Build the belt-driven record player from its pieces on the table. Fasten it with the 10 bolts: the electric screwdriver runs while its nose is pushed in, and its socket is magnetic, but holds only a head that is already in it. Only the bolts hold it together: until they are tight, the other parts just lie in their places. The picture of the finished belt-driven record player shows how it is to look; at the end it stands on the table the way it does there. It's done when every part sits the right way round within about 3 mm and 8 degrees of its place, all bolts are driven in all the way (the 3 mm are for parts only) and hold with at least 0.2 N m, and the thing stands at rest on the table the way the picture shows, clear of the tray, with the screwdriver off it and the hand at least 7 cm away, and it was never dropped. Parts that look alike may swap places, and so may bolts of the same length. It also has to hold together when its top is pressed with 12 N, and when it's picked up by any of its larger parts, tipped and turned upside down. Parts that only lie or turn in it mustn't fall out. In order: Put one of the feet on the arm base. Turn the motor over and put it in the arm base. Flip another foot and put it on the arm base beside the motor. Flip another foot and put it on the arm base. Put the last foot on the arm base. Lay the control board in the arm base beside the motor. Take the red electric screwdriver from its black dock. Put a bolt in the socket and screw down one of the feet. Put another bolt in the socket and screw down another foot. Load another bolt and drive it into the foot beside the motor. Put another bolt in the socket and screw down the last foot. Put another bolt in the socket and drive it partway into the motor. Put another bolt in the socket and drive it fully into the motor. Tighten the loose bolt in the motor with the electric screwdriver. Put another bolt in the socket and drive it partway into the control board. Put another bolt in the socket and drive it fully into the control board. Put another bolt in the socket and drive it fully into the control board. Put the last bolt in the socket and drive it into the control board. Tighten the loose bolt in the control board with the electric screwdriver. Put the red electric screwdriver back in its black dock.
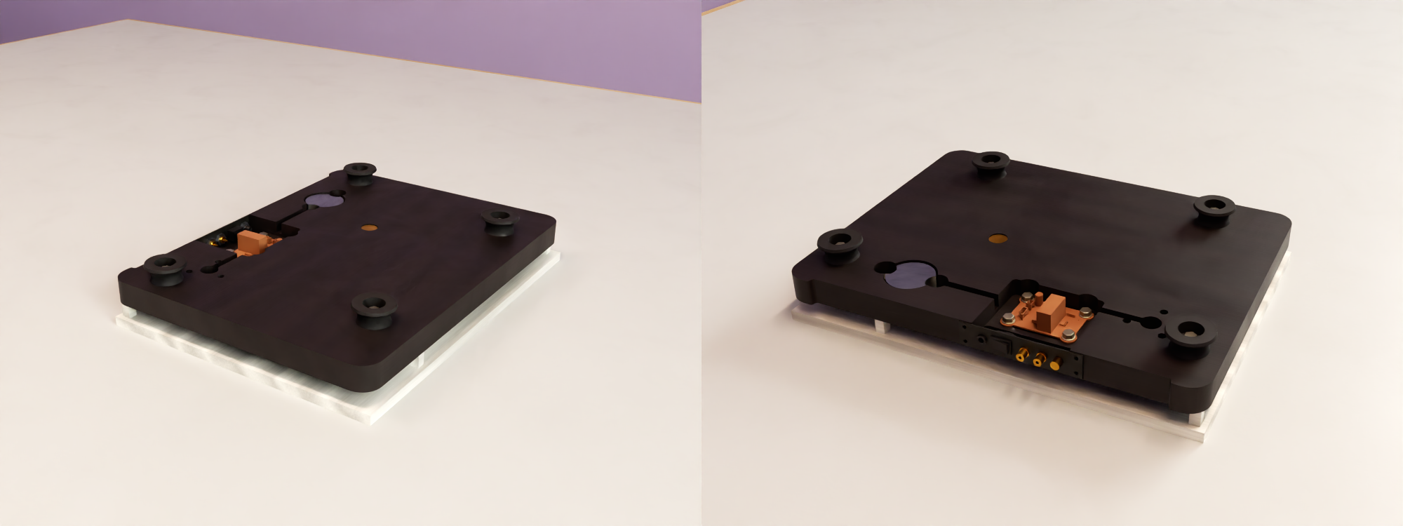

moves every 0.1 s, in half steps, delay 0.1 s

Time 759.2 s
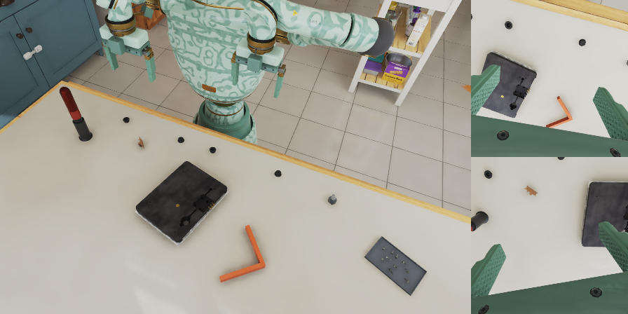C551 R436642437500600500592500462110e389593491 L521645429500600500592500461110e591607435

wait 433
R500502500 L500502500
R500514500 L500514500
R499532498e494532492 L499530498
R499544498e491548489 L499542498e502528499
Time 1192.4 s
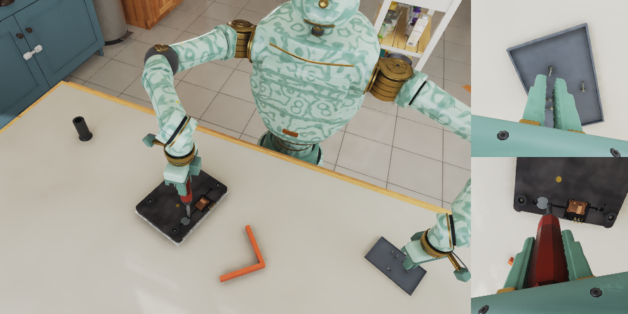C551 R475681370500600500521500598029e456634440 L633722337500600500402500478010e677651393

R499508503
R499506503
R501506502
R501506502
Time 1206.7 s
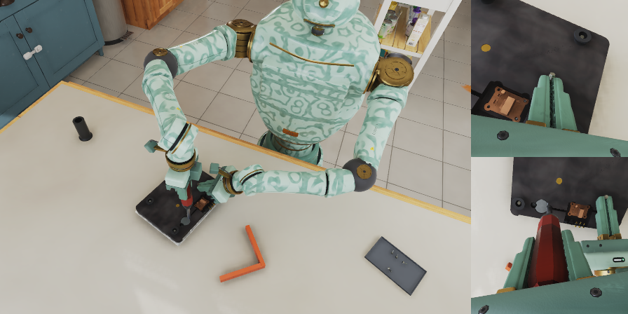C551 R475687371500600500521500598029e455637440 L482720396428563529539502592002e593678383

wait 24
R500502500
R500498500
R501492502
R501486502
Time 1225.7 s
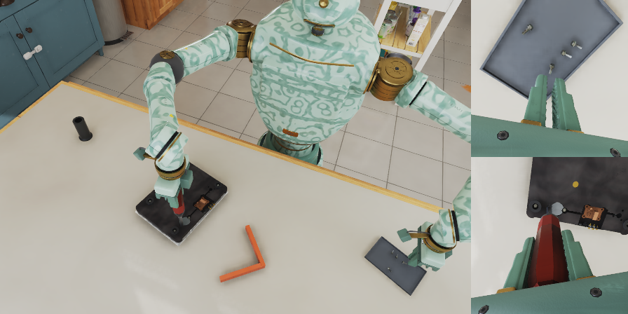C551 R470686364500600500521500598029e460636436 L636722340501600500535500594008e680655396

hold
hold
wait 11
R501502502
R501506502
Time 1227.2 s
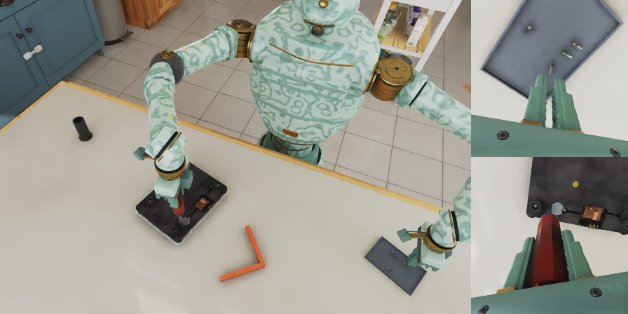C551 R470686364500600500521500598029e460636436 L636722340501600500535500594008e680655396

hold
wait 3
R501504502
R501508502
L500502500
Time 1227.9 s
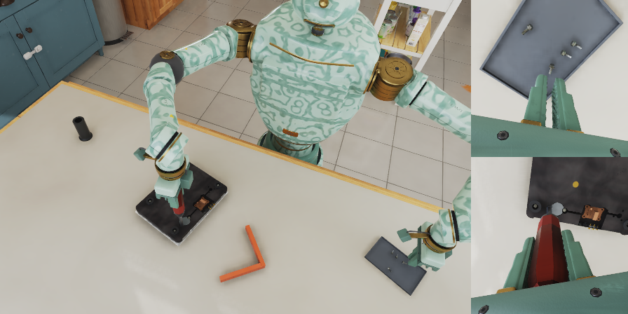C551 R470686364500600500521500598029e460636436 L636722340501600500535500594008e680655396

L501508502
L501516502
R499508503 L500522500
L500522500
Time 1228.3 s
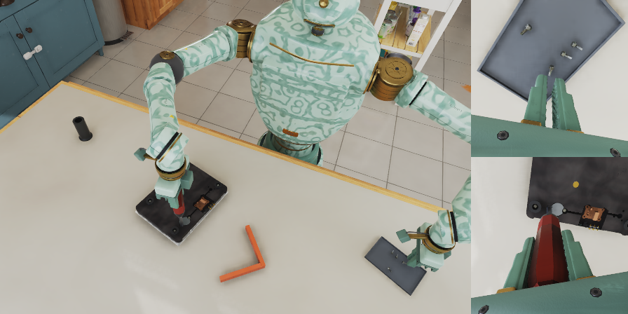C551 R470687364500600500521500598029e460636436 L636726340501600500535500594008e679656396

L500516500
R500508500 L500510500
L498506501
R501508502 L498504501
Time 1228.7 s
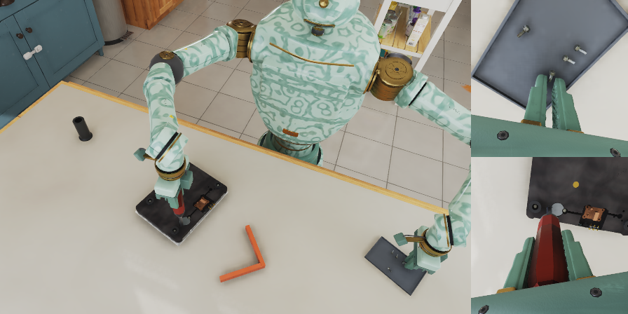C551 R470687364500600500521500598029e460636436 L636728340501600500535500594008e679657396

hold
L500500500500500500497
R500510500
hold
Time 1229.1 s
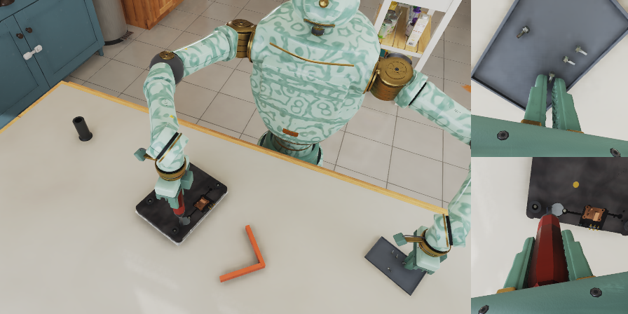C551 R470687364500600500521500598029e460637436 L636728340501600500535500594002e679657396

hold
hold
hold
L498500501500500500496
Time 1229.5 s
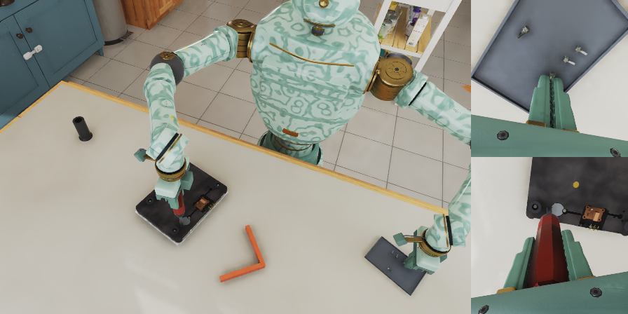C551 R470687364500600500521500598029e460637436 L636728340501600500535500594002e679657396

R501510502
hold
L500500500500500500509
hold
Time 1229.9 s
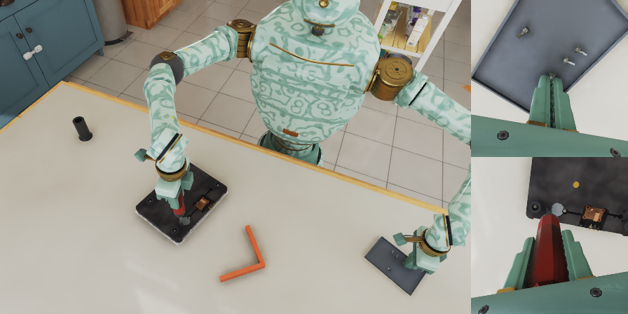C551 R470687364500600500521500598029e460637436 L636728340500600500535500594002e679657396

hold
hold
hold
R500510500 L500500500500500500509
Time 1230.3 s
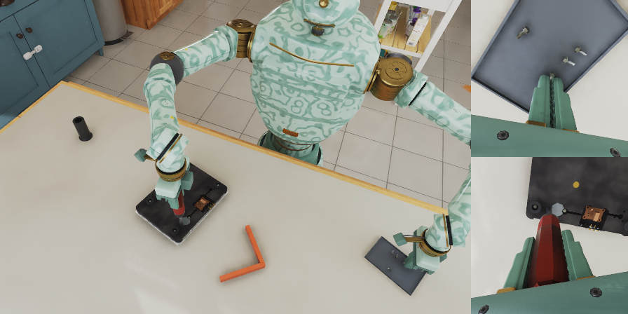C551 R470687364500600500521500598029e460637436 L636728340500600500535500594002e679657396

hold
hold
hold
hold
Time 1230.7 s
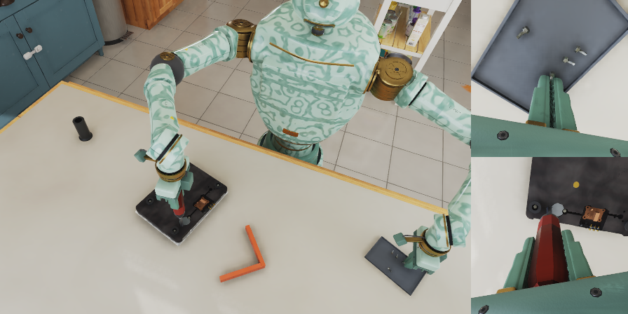C551 R470688364500600500521500598029e460637436 L636728340500600500535500594002e679657396

R499510503
hold
hold
hold
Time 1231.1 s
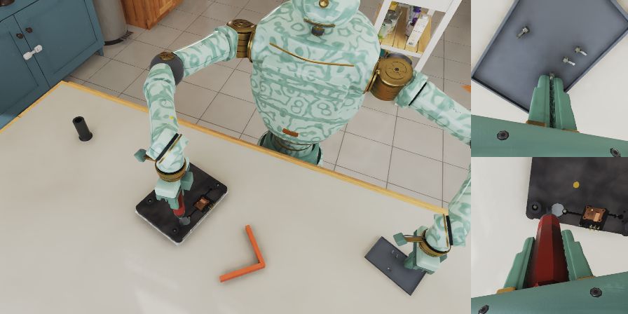C551 R470688364500600500521500598029e460637436 L636728340500600500535500594002e679657396

hold
hold
hold
R501510502
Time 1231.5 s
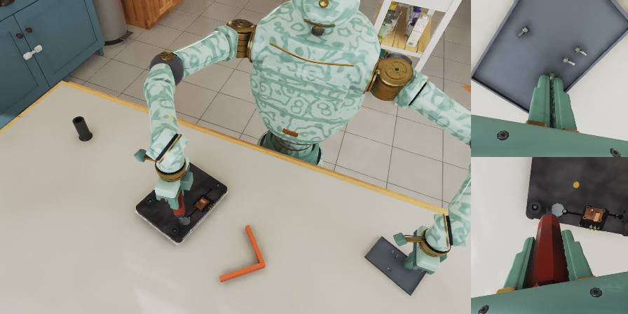C551 R470688364500600500521500598029e460637436 L636728340500600500535500594002e679657396

hold
L500496500
L498480501
L491460504
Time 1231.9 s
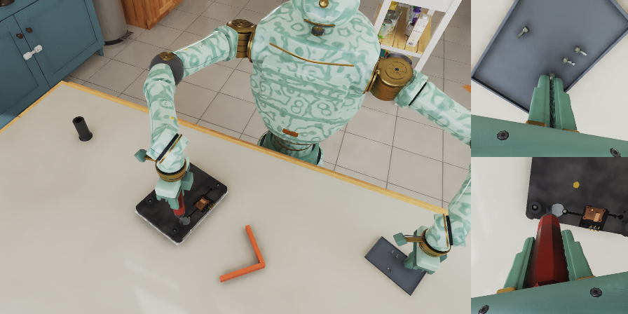C551 R470688364500600500521500598029e460637436 L636728340500600500535500594002e679657396

L473444509501500502500
R500510500 L450440516502498506500
L426454524503496512500
L406470530502496514500
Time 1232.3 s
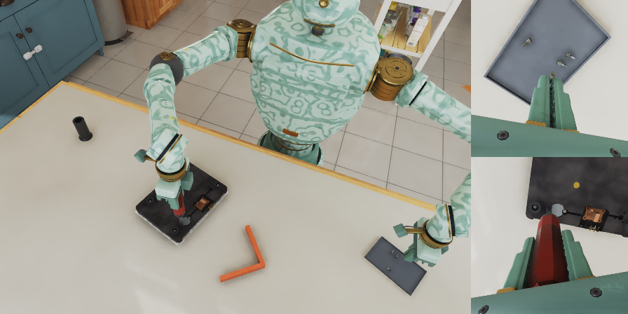C551 R470688364500600500521500598029e460637436 L628716342497600500534501594002e678654395

L396484532502496516500
L394492531503496518500
L395498533504496520500
L393496535504496520500
